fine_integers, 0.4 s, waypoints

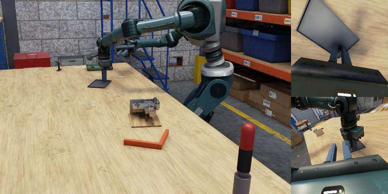R 481 15 900, 9 98 -16, 99 -10 -10, 20. L 547 127 777, 0 0 -100, 49 -87 0, 13. Base. Camera -35 1868 1267, 18 -93 -31, -98 -20 1
48057,1517,89968,-14464,-11966,-11162,1953,54741,12660,77737,-30369,-8033,-37,1277,0,0,0

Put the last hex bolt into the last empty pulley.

48097,1534,89974,-14415,-11987,-11243,1952,54733,12656,78189,-30488,-8053,-34,831,0,0,0
